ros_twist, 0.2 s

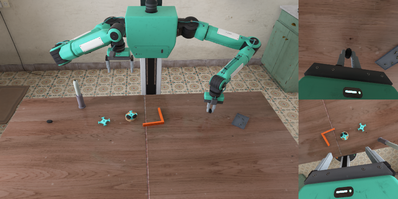R 473 -163 361, 0 0 -100, 0 -100 0, 110. L 461 372 56, 4 -3 -100, 13 99 -3, 20. Base. Camera 1443 -4 989, -76 -1 -65, 0 100 0

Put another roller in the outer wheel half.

right_twist: {linear: {x: 0.000, y: 0.000, z: 0.000}, angular: {x: 0.00, y: 0.00, z: 0.00}}
right_gripper: {position: 0.110}
left_twist: {linear: {x: -0.004, y: -0.195, z: 0.066}, angular: {x: -0.16, y: -0.14, z: 0.54}}
left_gripper: {position: 0.010}
cmd_vel: {linear: {x: 0.000, y: 0.000}, angular: {z: 0.00}}
